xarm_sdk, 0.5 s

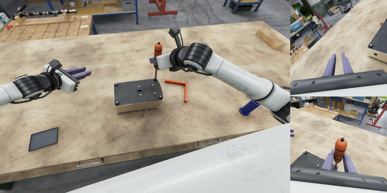R 589 -200 971, 79 16 -60, 19 -98 -1, 32. L 669 127 908, 70 -50 -51, -70 -64 -32, 22. Base. Head -16 55. Camera 139 -20 1356, 56 -16 -82, -28 -96 0
right.set_servo_cartesian([588.8, -200.3, 970.6, -179.4, -53.2, 10.5])
right.set_gripper_position(210)
left.set_servo_cartesian([669.5, 127.1, 907.9, -148.0, -52.9, -74.0])
left.set_gripper_position(147)
base.move(0.0, 0.0, 0.0)
head.move(-16.1, 54.6)

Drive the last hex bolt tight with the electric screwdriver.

right.set_servo_cartesian([587.5, -201.3, 961.9, -179.6, -52.2, 10.6])
right.set_gripper_position(0)
left.set_servo_cartesian([669.9, 126.8, 907.3, -148.0, -52.8, -73.9])
base.move(0.1, -0.1, 0.0)
head.move(-16.0, 54.6)
